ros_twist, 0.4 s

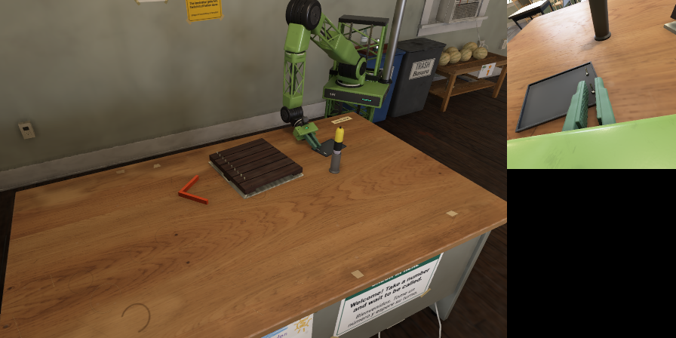R 791 42 15, 50 77 -39, 84 -54 0, 14. Base. Camera 2226 418 876, -74 -37 -56, -44 90 -1

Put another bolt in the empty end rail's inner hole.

twist: {linear: {x: -0.009, y: 0.004, z: -0.001}, angular: {x: 0.00, y: 0.00, z: 0.00}}
gripper: {position: 0.014}
cmd_vel: {linear: {x: 0.000, y: 0.000}, angular: {z: 0.000}}
